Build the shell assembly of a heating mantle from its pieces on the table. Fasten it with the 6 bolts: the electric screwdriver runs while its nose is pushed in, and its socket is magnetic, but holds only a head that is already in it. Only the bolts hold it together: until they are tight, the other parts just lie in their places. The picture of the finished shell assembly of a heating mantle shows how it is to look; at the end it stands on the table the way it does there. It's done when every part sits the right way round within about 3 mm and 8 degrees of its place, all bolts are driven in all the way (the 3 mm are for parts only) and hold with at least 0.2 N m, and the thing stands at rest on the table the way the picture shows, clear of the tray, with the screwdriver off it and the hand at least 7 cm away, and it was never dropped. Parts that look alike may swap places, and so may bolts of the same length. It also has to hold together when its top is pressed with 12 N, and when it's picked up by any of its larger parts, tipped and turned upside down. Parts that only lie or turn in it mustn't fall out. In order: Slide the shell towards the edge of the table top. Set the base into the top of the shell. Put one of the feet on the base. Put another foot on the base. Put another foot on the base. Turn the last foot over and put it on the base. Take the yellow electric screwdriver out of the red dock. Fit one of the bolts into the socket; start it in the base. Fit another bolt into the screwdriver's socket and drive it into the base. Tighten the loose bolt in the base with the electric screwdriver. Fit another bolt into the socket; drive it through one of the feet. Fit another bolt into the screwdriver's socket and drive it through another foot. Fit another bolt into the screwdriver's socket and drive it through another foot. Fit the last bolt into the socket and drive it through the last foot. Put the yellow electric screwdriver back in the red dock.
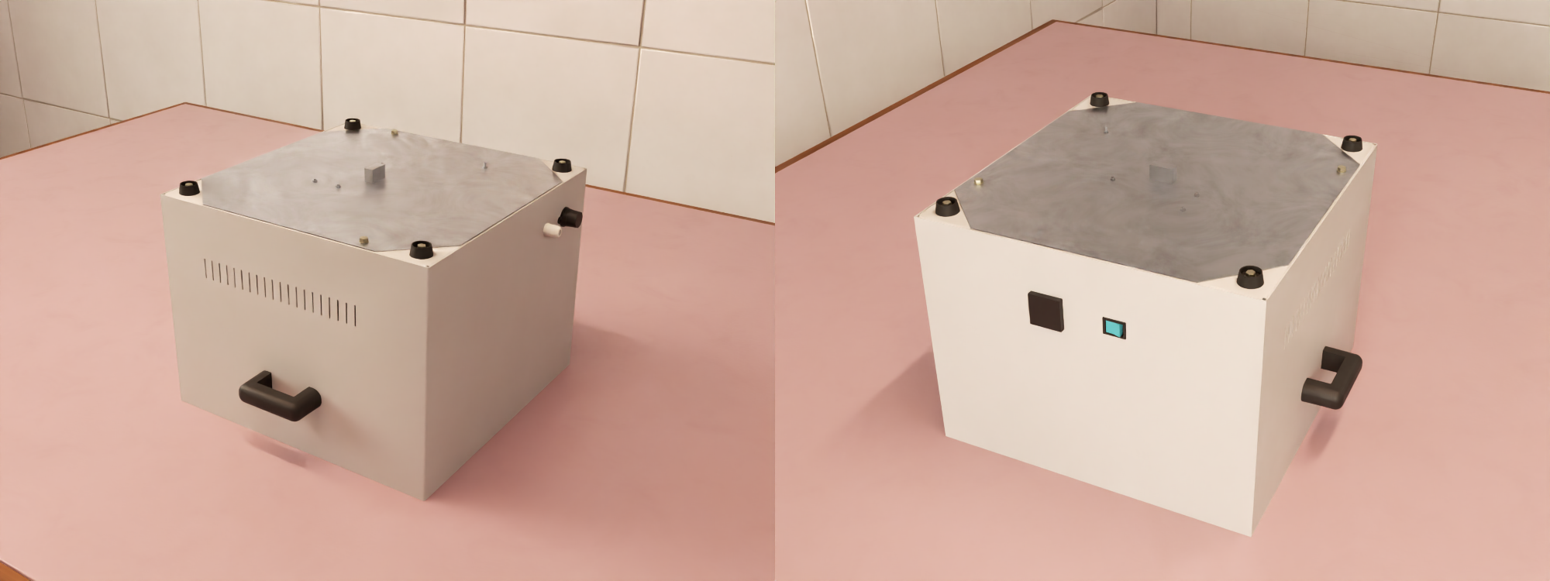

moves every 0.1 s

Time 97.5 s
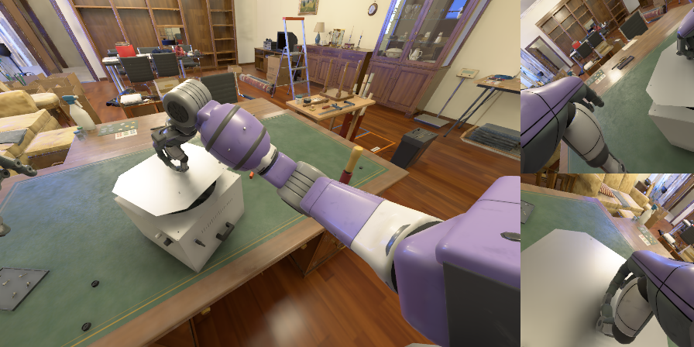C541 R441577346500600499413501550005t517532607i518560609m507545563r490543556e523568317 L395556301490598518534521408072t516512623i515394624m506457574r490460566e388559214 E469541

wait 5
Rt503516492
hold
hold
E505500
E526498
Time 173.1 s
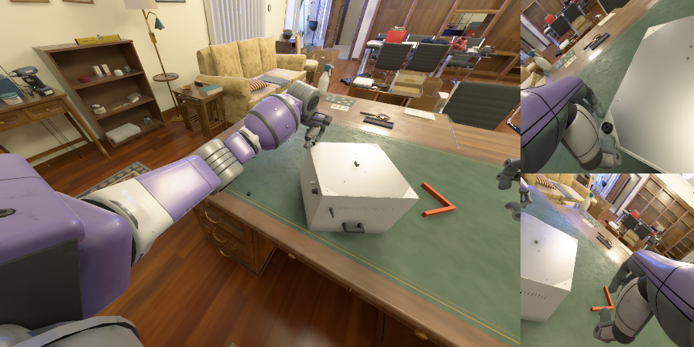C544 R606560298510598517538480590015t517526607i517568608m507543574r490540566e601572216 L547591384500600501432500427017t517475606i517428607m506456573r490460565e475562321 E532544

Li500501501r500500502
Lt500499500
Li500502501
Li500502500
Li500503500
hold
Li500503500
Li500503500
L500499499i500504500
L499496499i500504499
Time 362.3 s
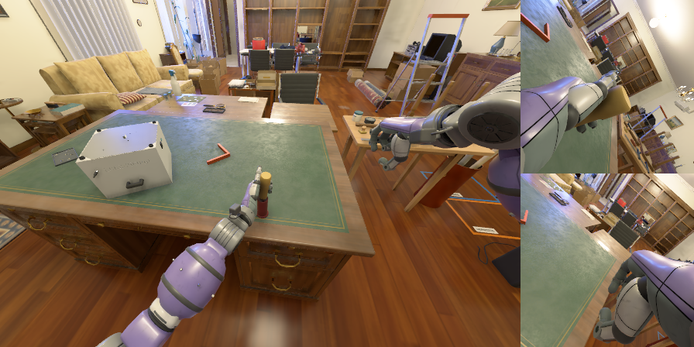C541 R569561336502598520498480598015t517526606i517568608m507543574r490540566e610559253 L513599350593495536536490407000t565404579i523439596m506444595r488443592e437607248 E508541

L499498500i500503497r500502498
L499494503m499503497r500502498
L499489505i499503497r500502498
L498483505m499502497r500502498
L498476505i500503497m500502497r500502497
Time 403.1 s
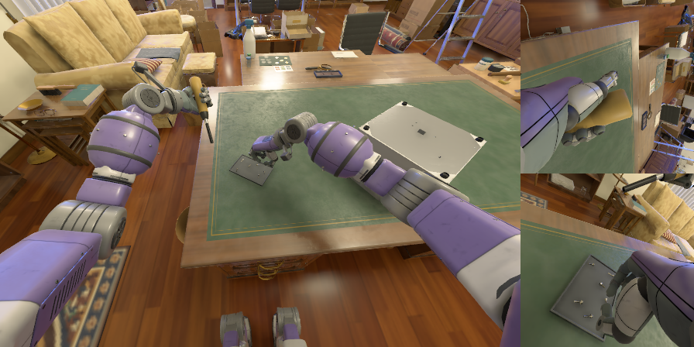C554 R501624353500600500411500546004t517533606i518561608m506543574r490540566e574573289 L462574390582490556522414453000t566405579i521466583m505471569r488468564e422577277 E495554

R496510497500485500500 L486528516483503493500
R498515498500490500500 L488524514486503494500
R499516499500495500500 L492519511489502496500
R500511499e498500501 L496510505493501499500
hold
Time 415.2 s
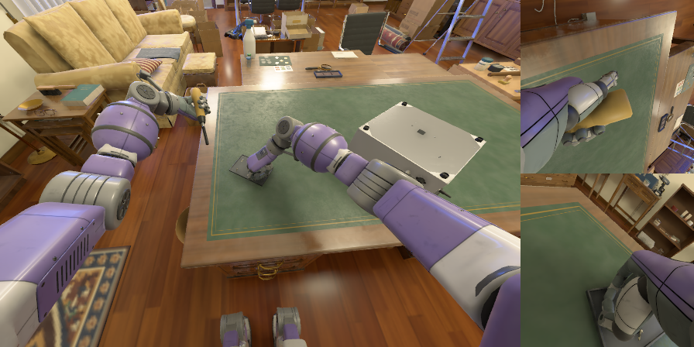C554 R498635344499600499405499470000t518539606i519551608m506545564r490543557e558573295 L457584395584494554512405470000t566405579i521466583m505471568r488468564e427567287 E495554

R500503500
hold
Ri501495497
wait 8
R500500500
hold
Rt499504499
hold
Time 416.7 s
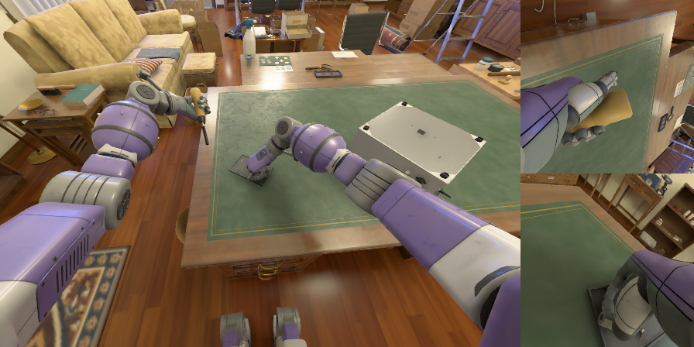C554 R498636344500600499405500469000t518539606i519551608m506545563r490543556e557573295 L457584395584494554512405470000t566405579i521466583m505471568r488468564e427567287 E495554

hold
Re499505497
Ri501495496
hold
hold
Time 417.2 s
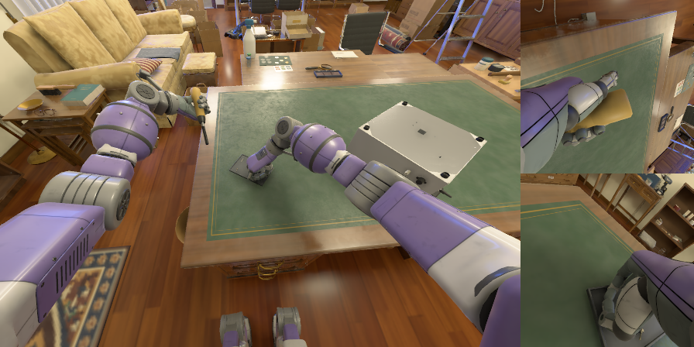C554 R498636344500600499405500470000t517539606i519552608m506545563r490543556e557574294 L457584395584494554512405470000t566405579i521466583m505471568r488468564e426567287 E495554

Rt500502499i501496497
Rt500501500i500499500
Rt500499500i500501500
Rt500498500i500502500
Rt500497500i500503500
Rt500497500i499503500
R500500499t500496500i499508501m500500502r500499502
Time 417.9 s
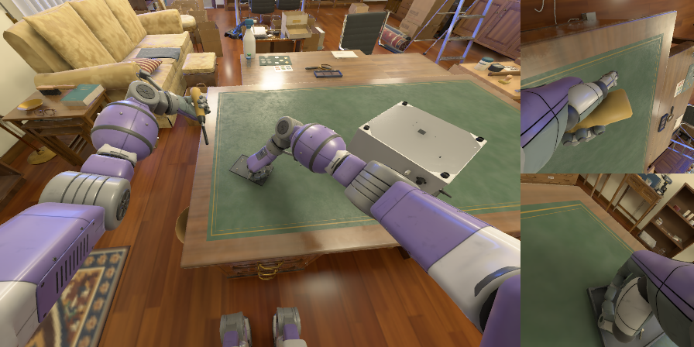C554 R498636344500600499405500470000t517536606i519553607m506545563r490543556e557574294 L457584395584494554512405470000t566405579i521466583m505471568r488468564e426567286 E495554

Rt500498500i498508501r500499505
Ri499508501m500499507r500499505
Ri499506500m500497506r500499505
Rm500499507r500499505
Rm500500505r500499504
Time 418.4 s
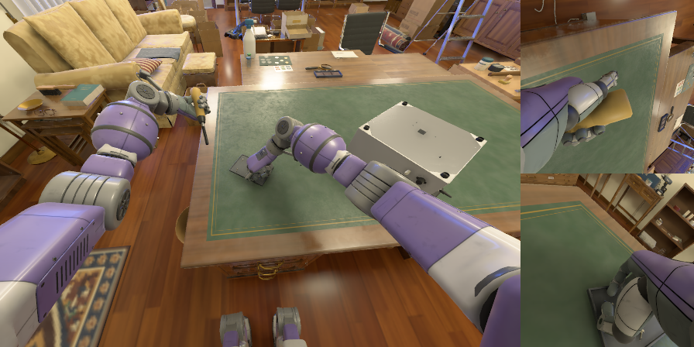C554 R498635344500600499405500470003t517534606i518562607m506543571r490541563e557574294 L457584395584494554512405470000t566405579i521466583m505471568r488468564e426567287 E495554

Ri500500501m500500502r500499503
R500498500m500500502r500499502
R500495500i500499501
R500492500i500498500
R500490500500502500500i500497500
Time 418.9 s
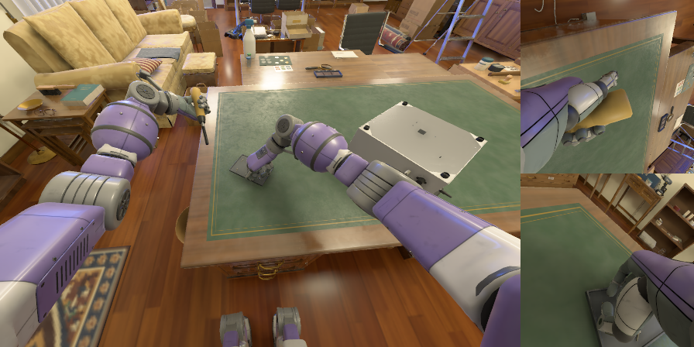C554 R498633344500600499405500470003t517534606i518561608m506543574r490540566e558573294 L457584395584494554512405470000t566405579i521466583m505471568r488468564e426567287 E495554

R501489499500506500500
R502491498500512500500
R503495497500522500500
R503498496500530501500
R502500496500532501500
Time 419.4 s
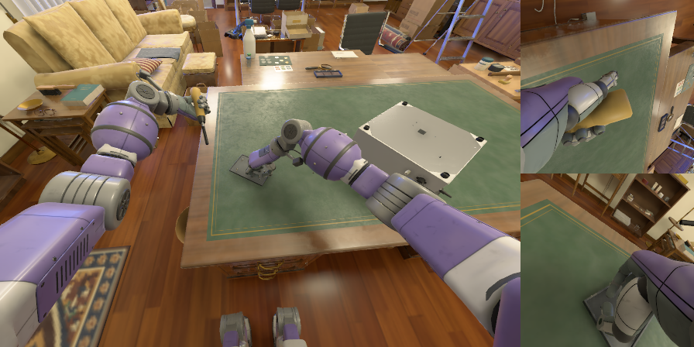C554 R499630343500600499400500505002t517534606i518560608m506543574r490540566e567577289 L457584395584494554512405470000t566405579i521466583m505471568r488468564e426567287 E495554

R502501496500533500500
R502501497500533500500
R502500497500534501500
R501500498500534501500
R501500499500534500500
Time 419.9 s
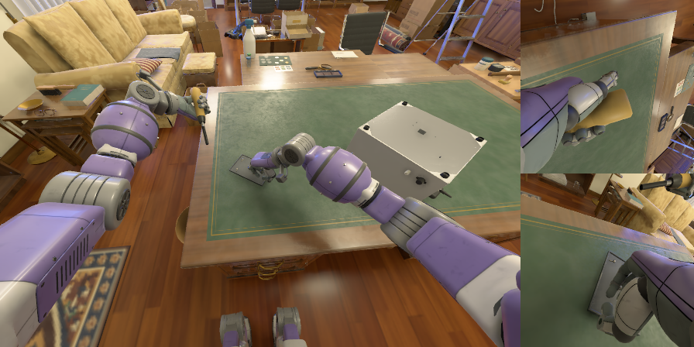C554 R500630341499600499421500562002t517534606i518560608m506543574r490540566e575583279 L457584395584494554512405470000t566405579i521466583m505471568r488468564e426567287 E495554

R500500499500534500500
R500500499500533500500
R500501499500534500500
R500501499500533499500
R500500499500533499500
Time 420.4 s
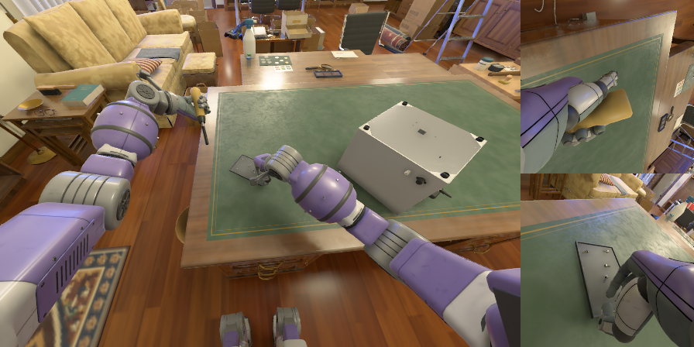C554 R500630341499600500470500595002t517534606i518560608m506543574r490540566e567592271 L457584395584494554512405470000t566405579i521466583m505471568r488468564e426567287 E495554

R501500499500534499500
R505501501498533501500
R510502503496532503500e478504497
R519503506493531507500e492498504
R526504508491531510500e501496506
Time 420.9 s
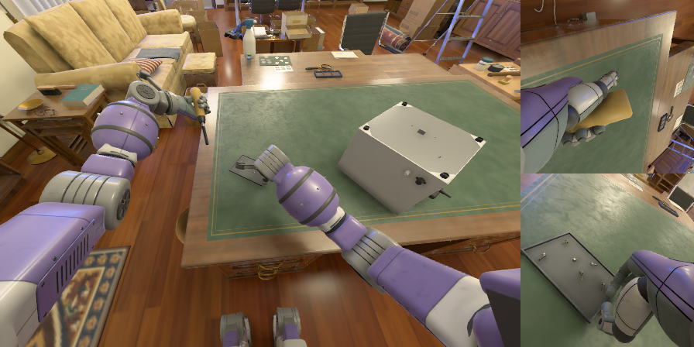C554 R506631343490599495528508596002t517534606i518560608m506543574r490540566e556596269 L457584395584494554512405470000t566405579i521466583m505471568r488468564e427567287 E495554

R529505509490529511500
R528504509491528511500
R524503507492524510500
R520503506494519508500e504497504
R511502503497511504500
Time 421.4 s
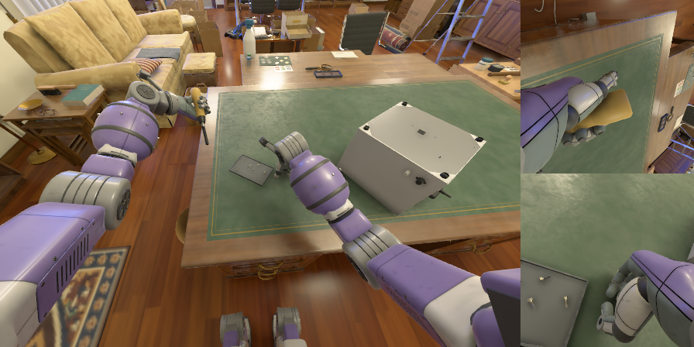C554 R518633347469595490562528573002t517534606i518560608m506543574r490540566e557595270 L457584395584494554512405470000t566405579i521466583m505471568r488468564e427567287 E495554

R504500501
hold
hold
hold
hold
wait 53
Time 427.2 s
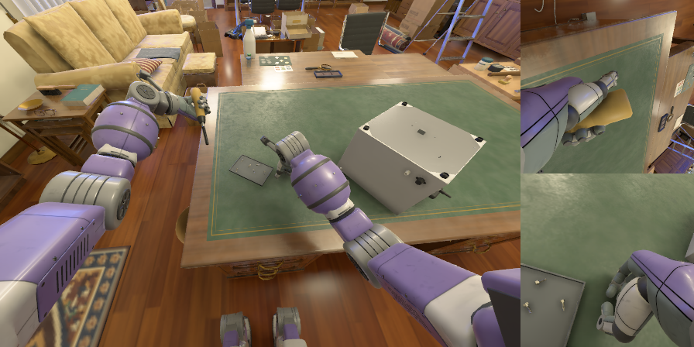C554 R518633347469595490563528572002t517534606i518560608m506543574r490540566e557595270 L457584395584494554512405470000t566405579i521466583m505471568r488468564e427567287 E495554

R499496501501498499500t500498500i500502499
R497488503502493498500
R495484506504487497500i500501500
R492486508505480496500
R490489509506476494500
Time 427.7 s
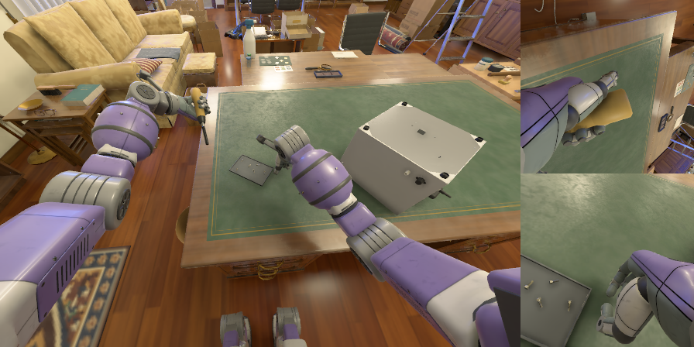C554 R516627350476597490546520586005t517533606i518561608m506543574r490540566e559593273 L457584395584494554512405470000t566405579i521466583m505471568r488468564e427567287 E495554

R490491509507474494500
R490493507507474494500
R490493508507474494500e512491509
R489493507506474494500
R490493508506474494500
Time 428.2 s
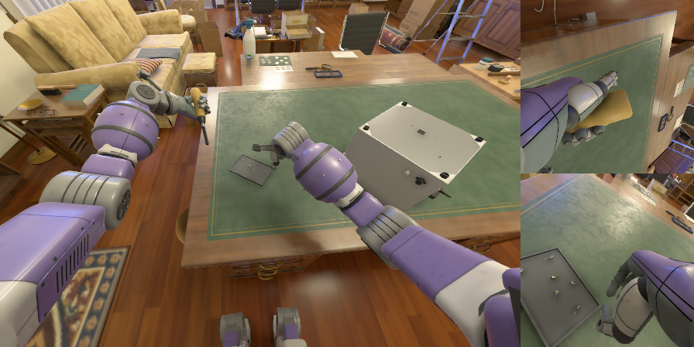C554 R510624354492600494502506600005t517533606i518561608m506543574r490540566e564589277 L457584395584494554512405470000t566405579i521466583m505471568r488468564e426567287 E495554

R490494507506476494500
R492495507506479495500
R494497504504485497500
hold
hold
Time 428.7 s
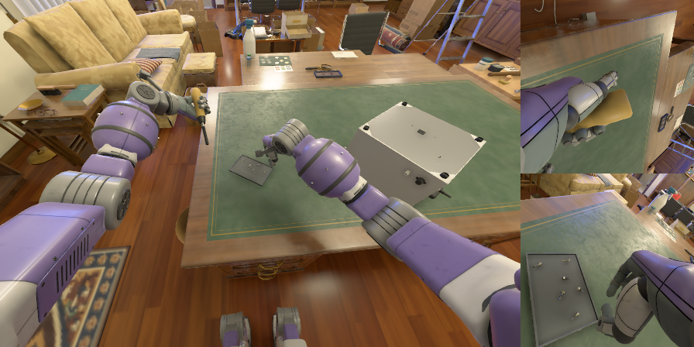C554 R508622357500600500475500597005t517533606i518561608m506543574r490540566e567586280 L457584395584494554512405470000t566405579i521466583m505471568r488468564e427567287 E495554

hold
R500500500500500500500
hold
hold
R500499500
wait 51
R499499501500498500500
R494497503500493500500
R487495506500486500500
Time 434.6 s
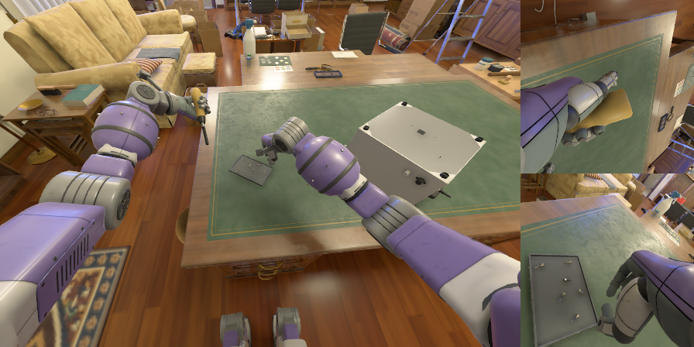C554 R506621358500600500468500595005t517533606i518561608m506543574r490540566e567585281 L457584395584494554512405470000t566405579i521466583m505471568r488468564e426567287 E495554

R479499509500476500500
R475506510500470500500
R473512510500468501500
R475515509500471501500
R483520507500480501500
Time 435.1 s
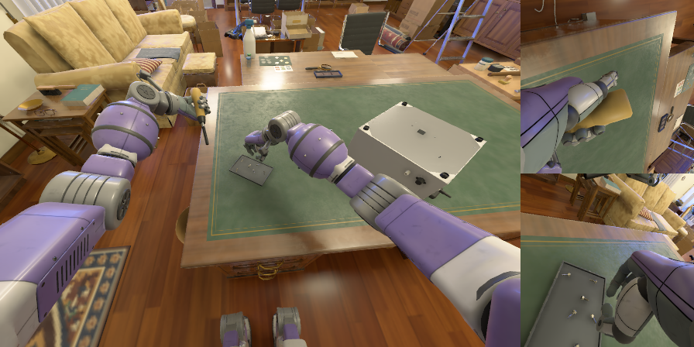C554 R493626363500600500426500567005t517533606i518561608m506543574r490540566e560579290 L457584395584494554512405470000t566405579i521466583m505471568r488468564e427567287 E495554

R491521503500490501500
R497514500500496500500
hold
hold
hold
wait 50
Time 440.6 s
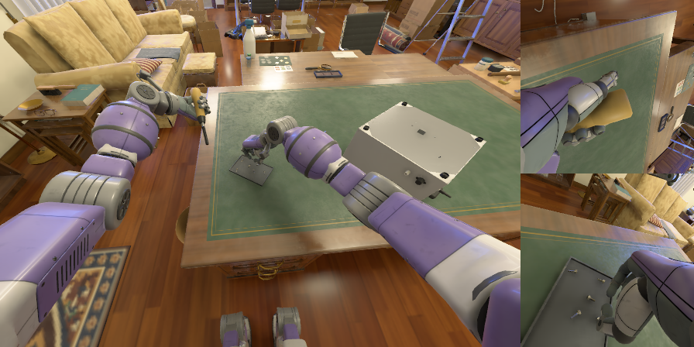C554 R492631363500600499423500563005t517533606i518561608m506543574r490540566e556578291 L457584395584494554512405470000t566405579i521466583m505471568r488468564e427567287 E495554

R498501499
R495504496
R494508494
R494509494
R495509496
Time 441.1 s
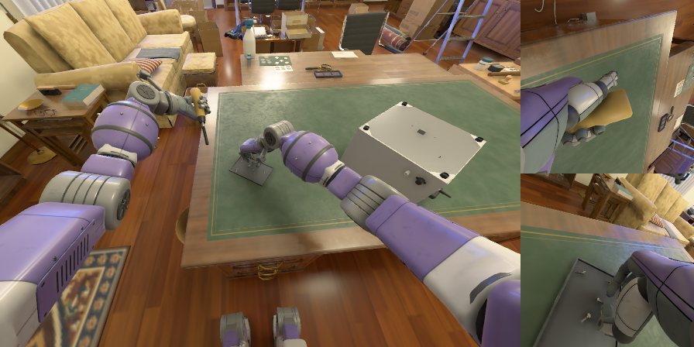C554 R490634361500600499423500563005t517533606i518561608m506543574r490540566e555580290 L457584395584494554512405470000t566405579i521466583m505471568r488468564e427567287 E495554

R497508498
R499506499
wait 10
R500501500
hold
R500501500
hold
Ri500501500
hold
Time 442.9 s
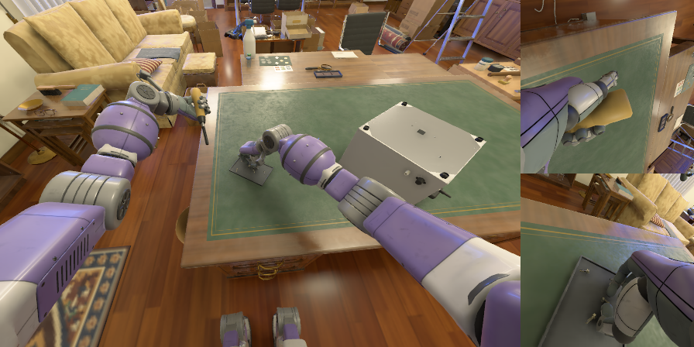C554 R489636361500600500423500563005t517533606i518561607m506543574r490540566e554580289 L457584395584494554512405470000t566405579i521466583m505471568r488468564e426567287 E495554

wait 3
Ri499501501
Re497504497
R500501500
hold
R500501499500500500500
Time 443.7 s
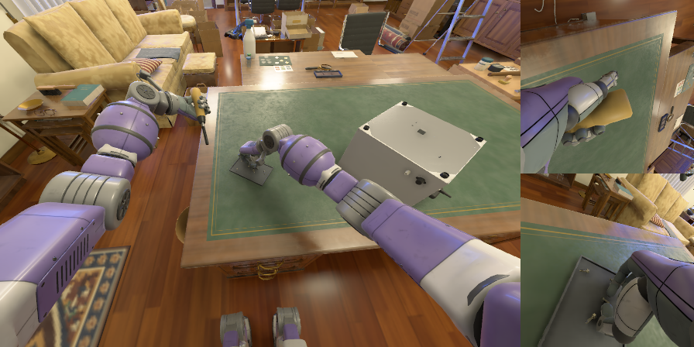C554 R489636361499600500423500563005t517533606i518561608m506543574r490540566e553581289 L457584395584494554512405470000t566405579i521466583m505471568r488468564e426567287 E495554

Rt500504500i500497500
Rt500505500i500495500
hold
Ri500495500
Ri500496500
Ri500496500
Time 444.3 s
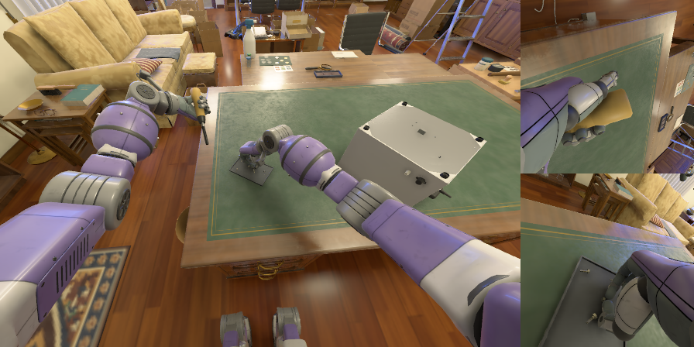C554 R489636361499600500423500563000t517538606i519555607m506543574r490540566e554581288 L457584395584494554512405470000t566405579i521466583m505471568r488468564e426567287 E495554

Rt500502500i500496500
Rt500504500
hold
Rt501500499i500499500
Rt501502498i501497499m500500499r500500499
